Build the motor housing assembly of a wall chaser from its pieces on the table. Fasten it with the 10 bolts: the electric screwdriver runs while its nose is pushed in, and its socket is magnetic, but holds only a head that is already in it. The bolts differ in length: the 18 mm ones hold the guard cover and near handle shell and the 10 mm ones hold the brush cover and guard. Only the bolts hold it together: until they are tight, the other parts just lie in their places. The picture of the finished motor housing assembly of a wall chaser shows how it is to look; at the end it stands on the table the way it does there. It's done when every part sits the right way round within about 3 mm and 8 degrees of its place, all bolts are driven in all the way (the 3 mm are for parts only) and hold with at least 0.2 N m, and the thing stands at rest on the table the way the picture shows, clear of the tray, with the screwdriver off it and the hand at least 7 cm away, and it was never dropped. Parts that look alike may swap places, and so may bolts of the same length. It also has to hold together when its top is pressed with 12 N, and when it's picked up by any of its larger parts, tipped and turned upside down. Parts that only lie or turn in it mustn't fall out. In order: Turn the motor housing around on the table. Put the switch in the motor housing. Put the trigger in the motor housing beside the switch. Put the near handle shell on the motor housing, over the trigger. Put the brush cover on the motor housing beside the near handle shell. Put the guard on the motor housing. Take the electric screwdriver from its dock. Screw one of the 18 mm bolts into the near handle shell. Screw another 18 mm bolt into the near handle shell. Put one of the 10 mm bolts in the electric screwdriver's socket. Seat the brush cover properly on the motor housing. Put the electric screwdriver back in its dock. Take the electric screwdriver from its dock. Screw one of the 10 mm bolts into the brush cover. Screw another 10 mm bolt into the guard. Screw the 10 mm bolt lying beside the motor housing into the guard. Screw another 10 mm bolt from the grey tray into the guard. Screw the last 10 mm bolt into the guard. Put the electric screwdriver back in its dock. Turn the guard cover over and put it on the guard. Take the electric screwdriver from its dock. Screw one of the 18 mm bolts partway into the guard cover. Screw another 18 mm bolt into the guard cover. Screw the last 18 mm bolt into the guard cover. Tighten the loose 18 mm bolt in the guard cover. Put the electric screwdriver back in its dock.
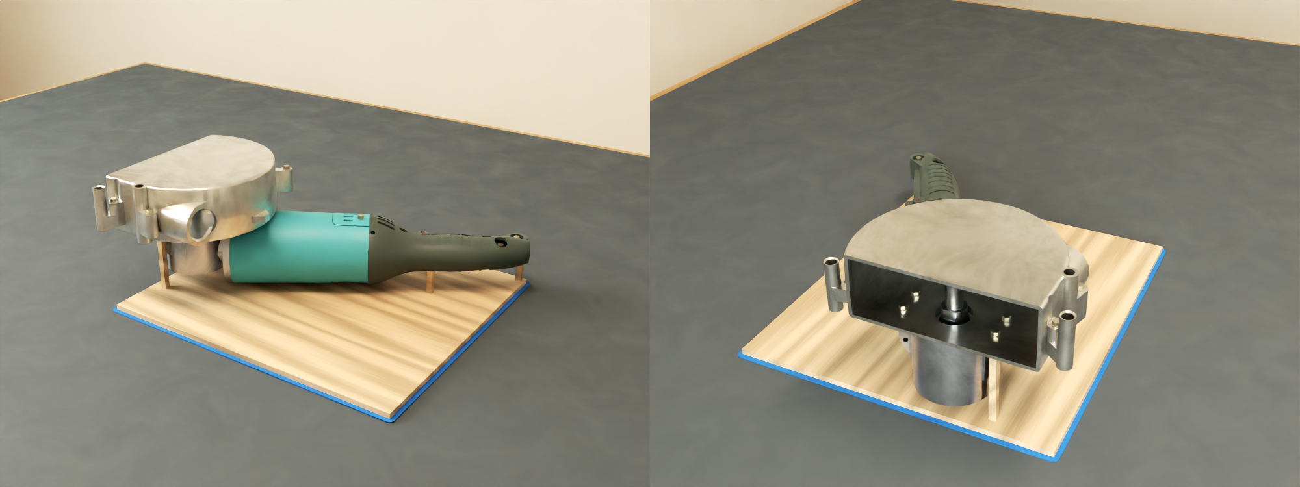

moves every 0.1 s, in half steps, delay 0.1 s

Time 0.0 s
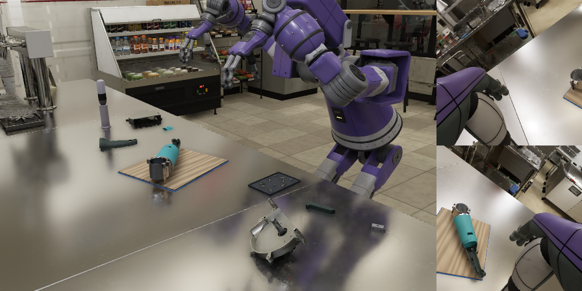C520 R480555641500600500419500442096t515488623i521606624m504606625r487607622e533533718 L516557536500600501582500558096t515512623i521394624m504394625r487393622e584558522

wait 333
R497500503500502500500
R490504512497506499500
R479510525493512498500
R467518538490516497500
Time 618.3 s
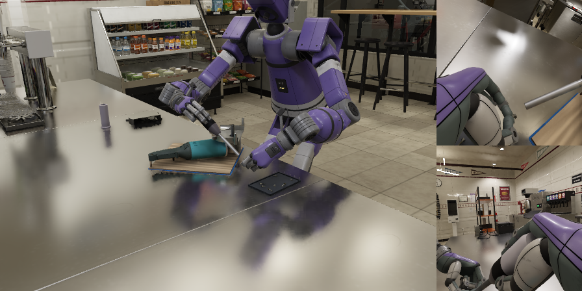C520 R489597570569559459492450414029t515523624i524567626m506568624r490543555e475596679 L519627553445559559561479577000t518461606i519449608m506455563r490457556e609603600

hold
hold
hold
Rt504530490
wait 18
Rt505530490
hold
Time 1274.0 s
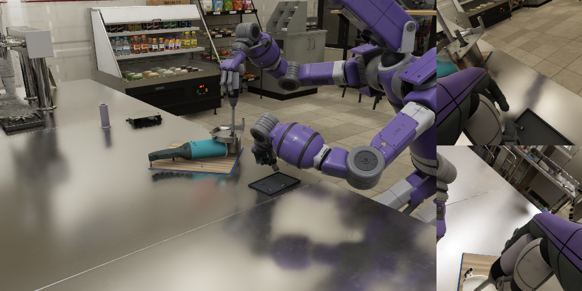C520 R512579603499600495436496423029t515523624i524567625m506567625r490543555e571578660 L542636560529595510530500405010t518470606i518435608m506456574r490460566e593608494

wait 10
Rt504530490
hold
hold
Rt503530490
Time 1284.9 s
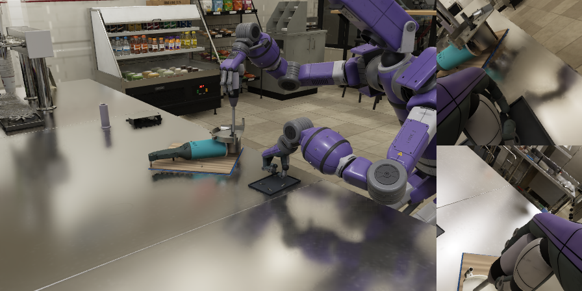C520 R512579603499600495436496423029t515523624i524567625m506568625r490543555e571578660 L545643559500600500558500419005t517467606i518438608m507456575r490460566e605614485

L502502499
Rt503530490 L500502500
L500502500
L500500500
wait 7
Li499499501
L501500497
hold
L502500495
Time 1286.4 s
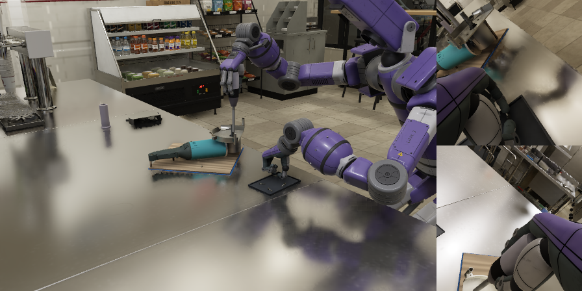C520 R512579603499600495436496423029t515523624i524567625m506568625r490543555e571578660 L546644559500600500558500419005t517468607i518438608m507456575r490460566e606614485

L504500494
L507500495
L507500495
L506500493
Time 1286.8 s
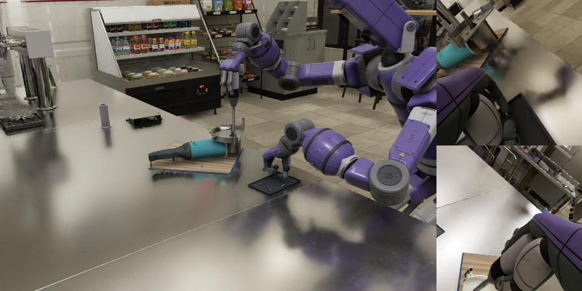C520 R512579603499600495436496423029t515523624i524567625m506568625r490543555e571578660 L546644558500600500558500419006t517468607i518438608m507456575r490460566e606614484

L506502493i500501500
L508502493
L508502493
L506502493
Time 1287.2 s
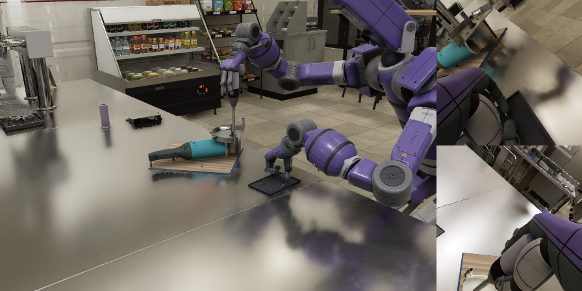C520 R512579603499600495436496423029t515523624i524567625m506568625r490543555e571578660 L548644556500600500558500419005t517468607i518438608m507456575r490460566e608614482

L506502493
hold
hold
L500498500
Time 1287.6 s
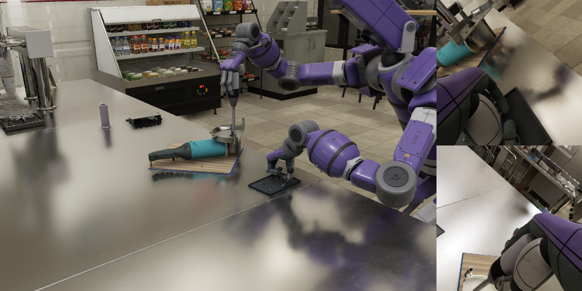C520 R512579603499600495436496423029t515523624i524567625m506568625r490543555e571578660 L549644555500600500558500419005t517468607i518438608m507456575r490460566e609614481

hold
hold
hold
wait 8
L500484500502502499500
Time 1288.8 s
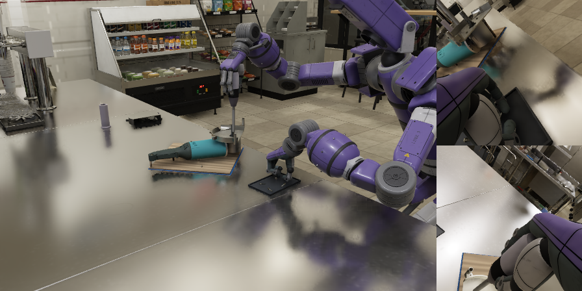C520 R512579603499600495436496423029t515523624i524567625m506568625r490543555e571578660 L549644555500600500558500419005t517468607i518438608m507456575r490460566e609614481

L500464500502504499500t500502500i500499500
L492464503505516490500i500498500
L485476506511534479500
L479486508516544473500i500499499
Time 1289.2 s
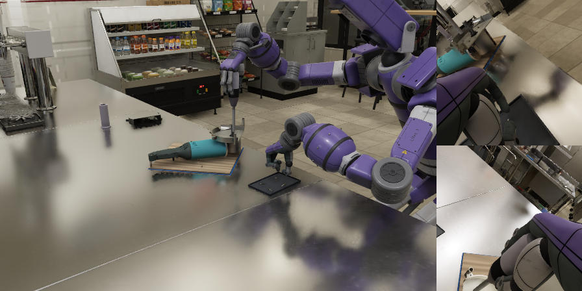C520 R512579603499600495436496423029t515523624i524567625m506568625r490543555e571578660 L548637556508600504547500412008t517469607i518437608m507456575r490460566e604610482

L479492508517546470500
L484496508514540476500
L488498507513530483500
L492498503507518491500
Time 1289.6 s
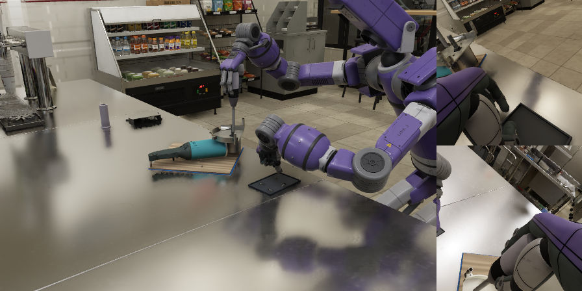C520 R512579603499600495436496423029t515523624i524567625m506568625r490543555e571578660 L545636558526596510522504402008t517469607i518437607m507456575r490460566e596608489

L498500501501506497500
hold
hold
hold
hold
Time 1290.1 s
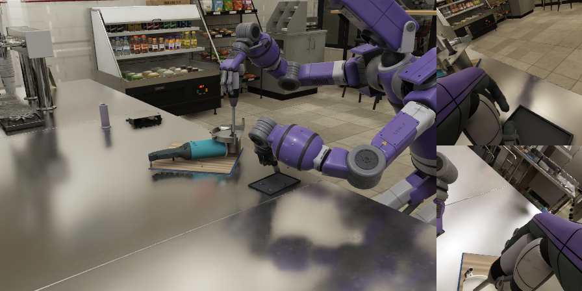C520 R512579603499600495436496423029t515523624i524567625m506568625r490543555e571578660 L544636558529595510517505402008t517469607i518437607m507456575r490460566e593607492

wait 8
Rm499486494
hold
hold
Rm500487495
hold
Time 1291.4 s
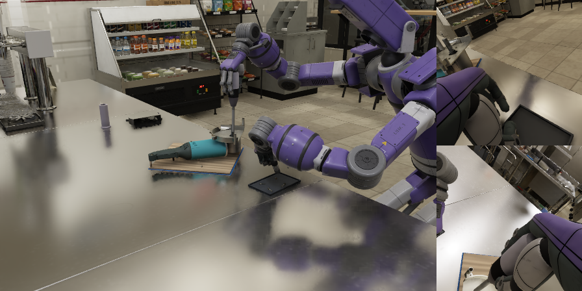C520 R512579603499600495436496423029t515523624i524567625m506567625r490543555e571578660 L544636558529595510517505402008t517469607i518437607m507456575r490460566e593607492

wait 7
Rt502530491
hold
hold
Rt503530490
hold
hold
hold
hold
hold
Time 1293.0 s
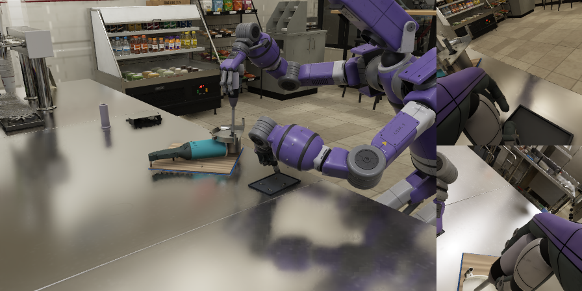C520 R512579603499600495436496423029t515523625i524567625m506567625r490543555e571578660 L544636558529595510517505402008t517469607i518437607m507456575r490460566e593607492

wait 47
Rt502530490
hold
hold
Rt503530490
hold
hold
hold
hold
hold
hold
hold
hold
hold
hold
hold
hold
hold
hold
Rt504530490
hold
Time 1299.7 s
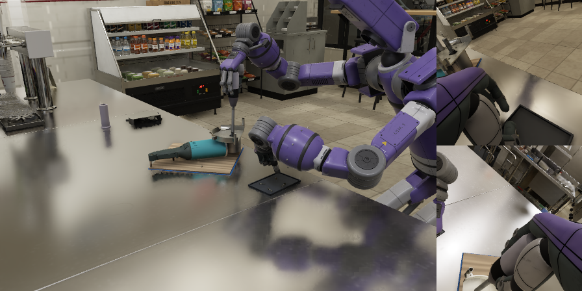C520 R512579603499600495436496423029t514523624i524567625m506567625r490543555e571578660 L544636558529595510517505402008t517469607i518437607m507456575r490460566e593607492

hold
Rt503530490
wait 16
Rt502530490
hold
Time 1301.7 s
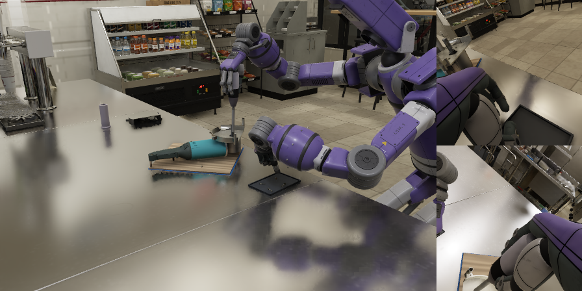C520 R512579603499600495436496423029t515523625i524567625m506567625r490543555e571578660 L544636558529595510517505402008t517469607i518437607m507456575r490460566e593607492

hold
Rt503530490
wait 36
Rt504530490
hold
hold
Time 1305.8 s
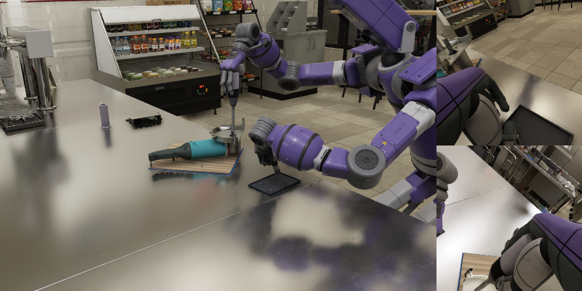C520 R512579603499600495436496423029t515523625i524567625m506567625r490543555e571578660 L544636558529595510517505402008t517469607i518437607m507456575r490460566e593607492

Rt503530490
hold
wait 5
R500494500t502530490 L501490496500498500500
R502490499 L503468486498492501500
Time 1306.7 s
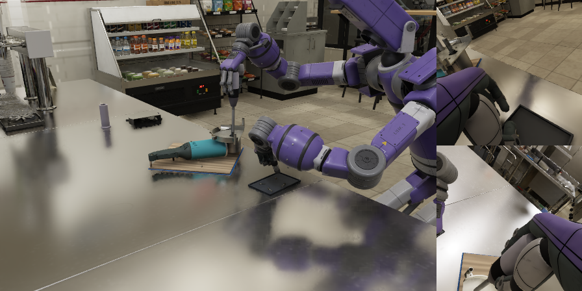C520 R512579603499600495436496423029t515523625i524567625m506567625r490543555e571578660 L544636558529595510517505402008t517469607i518437607m507456575r490460566e593607492

R502482499 L504444471496480501500
R502474499 L504424452493468505500
R500468500 L503414444491460505500
R499460498 L503408444491458505500
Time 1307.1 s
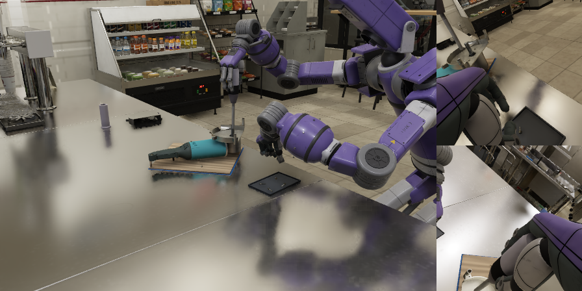C520 R512575603499600495436496423029t515523625i524567625m506567625r490543555e570576659 L545622550525596511534502406008t517469607i518437607m507456575r490460566e595603485

R501460497 L502418452493462505500
R500464500 L501432461495470504500
R500474500 L500454472496480501500
R500486500 L500480487498490501500
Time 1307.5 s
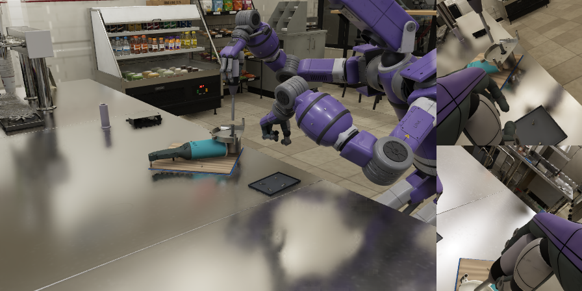C520 R512567603499600495436496423029t515523624i524567625m506567625r490543555e569570657 L545605540518598512558499419008t517469607i518437607m507456575r490460566e599595474

hold
hold
Rt503530490
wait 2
R500496500 L502496499
R501484502 L502486499
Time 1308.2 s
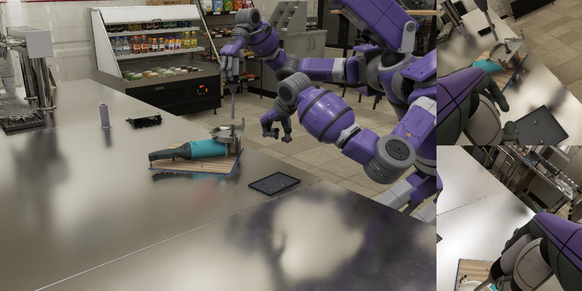C520 R512566603499600495436496423029t515523625i524567625m506567625r490543555e568570656 L545605540518598512559499420008t517469607i518437607m507456575r490460566e600594474

R503466501 L502470499e498480507
R504452501e499470481 L500456500e500466513
R502444499501500502500 L500448500e503456514
R499446498 L500446500e503454514
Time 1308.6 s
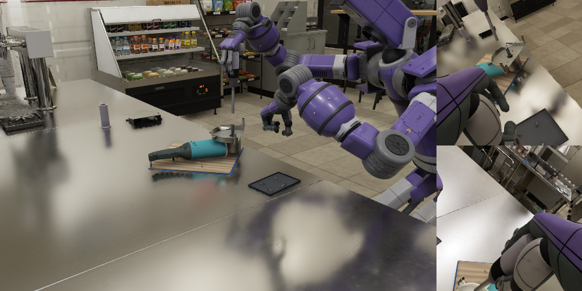C520 R512559603499600495436495423029t515523625i524567625m506567625r490543555e568563654 L545597539518598512559499420008t517469607i518437607m507456575r490460566e599588476

R498448501e503456484 L500448500e506454515
R501460502 L500460500e507464514
R500476500e503482484 L500478500e507478512
R498492501 L500496500
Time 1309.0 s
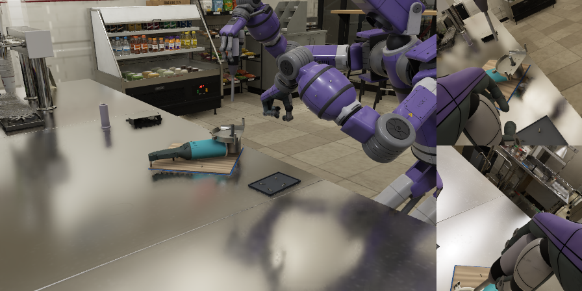C520 R512549603498600495436495423029t515523624i524567625m506567625r490543555e568556652 L545587539518598512559499420008t517469607i518437607m507456575r490460566e599581477

R499500498499500498500
hold
hold
hold
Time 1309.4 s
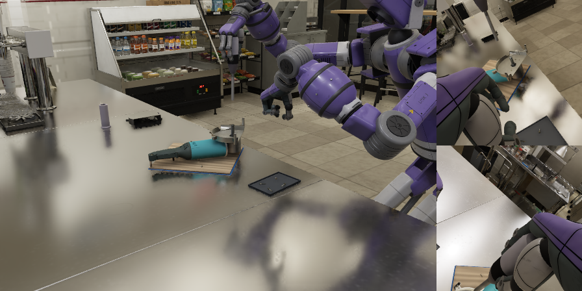C520 R512549603499600495436495423029t515523624i524567625m506567625r490543555e568556650 L545587539518598512559499420008t517469607i518437607m507456575r490460566e600580478

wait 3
B501499500
B502496500
B504493500
R499498503 B506490500
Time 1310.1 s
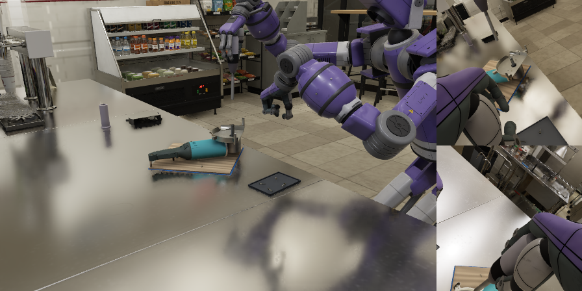C520 R512549603499600495436496423029t515523624i524567625m506567625r490543555e568556651 L545587540518598512559499420008t517469607i518437607m507456575r490460566e599580479

B508487500
B509484501
B511481501
B512478501
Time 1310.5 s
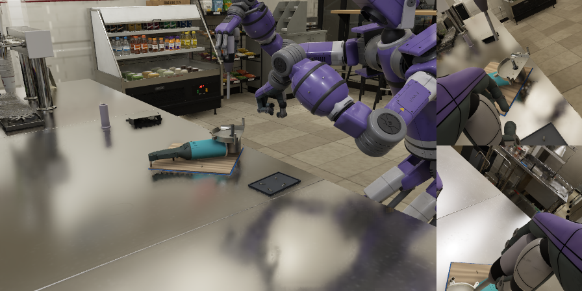C520 R507549608499600495436496423029t515523624i524567625m506567625r490543555e564556656 L541587545518598512560499420008t517469607i518437607m507456575r490460566e596580484

B514475500
B515473500
B516471501
B518469501
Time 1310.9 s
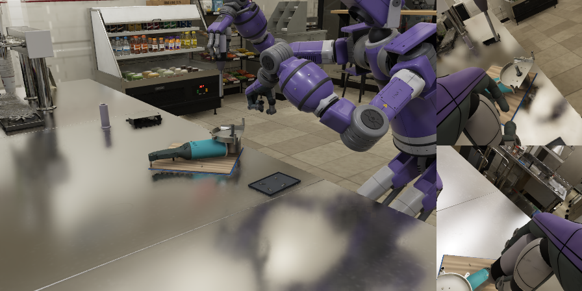C520 R499549620499600495436495423029t515523624i524567625m506567625r490543555e554556668 L532587556518598512560499420008t517469607i518437607m507456575r490460566e586580497

B519467501
B520466501
B521464501
B521463500
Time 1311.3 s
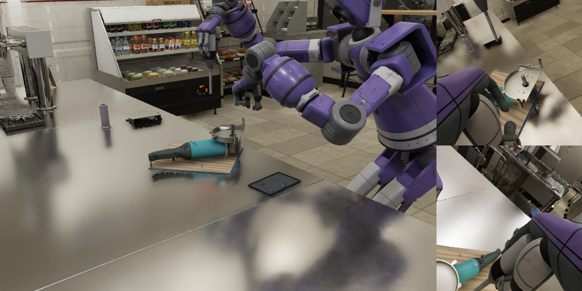C520 R489549632499600495437495423029t515523625i524567625m506567625r490543555e544556682 L522587569518598512560499420008t517469607i518437607m507456575r490460566e576580510

B521462501
B522461501
B522461501
B523461501
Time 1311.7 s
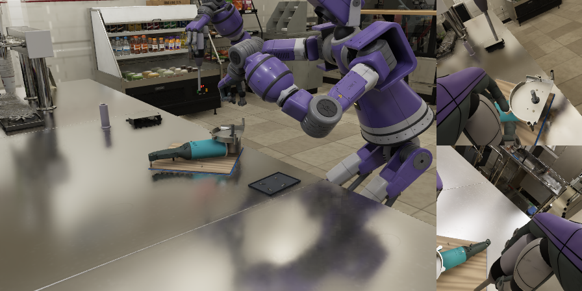C520 R479549646499600495437495423029t515523624i524567625m506567625r490543555e535556693 L513587582518598512560499420008t517469607i518437607m507456575r490460566e568580522

B523460501
B522461501
B522461501
B521463501
